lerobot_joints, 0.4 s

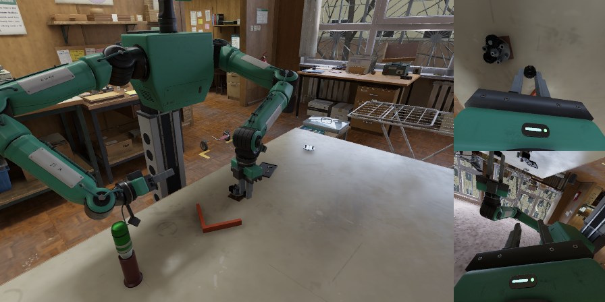R joints 46 80 -87 103 -1 67 19, 398 -307 184, 0 100 -1, -87 -1 -50, 37. L joints 77 3 -103 79 79 -74 -21, 552 -97 72, 0 -1 -100, 98 -17 0, 25. Torso joints 680. Base. Camera 1014 -663 602, -62 64 -45, 72 69 -2
{"right_j1.pos": 46.0, "right_j2.pos": 80.0, "right_j3.pos": -87.5, "right_j4.pos": 103.1, "right_j5.pos": -0.7, "right_j6.pos": 66.5, "right_j7.pos": 18.7, "right_grip.pos": 33, "left_j1.pos": 76.9, "left_j2.pos": 3.0, "left_j3.pos": -102.9, "left_j4.pos": 78.7, "left_j5.pos": 79.2, "left_j6.pos": -73.8, "left_j7.pos": -21.1, "left_grip.pos": 22, "t1.pos": 680.0, "forward.pos": 0.0, "left.pos": 0.0, "turn_left.pos": 0.0}

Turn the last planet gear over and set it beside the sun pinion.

{"right_j1.pos": 45.9, "right_j2.pos": 80.0, "right_j3.pos": -87.5, "right_j4.pos": 103.2, "right_j5.pos": -0.6, "right_j6.pos": 66.5, "right_j7.pos": 18.6, "right_grip.pos": 33, "left_j1.pos": 76.8, "left_j2.pos": 3.3, "left_j3.pos": -102.6, "left_j4.pos": 79.4, "left_j5.pos": 78.9, "left_j6.pos": -74.2, "left_j7.pos": -16.5, "left_grip.pos": 0, "t1.pos": 680.0, "forward.pos": 0.0, "left.pos": 0.0, "turn_left.pos": 0.0}
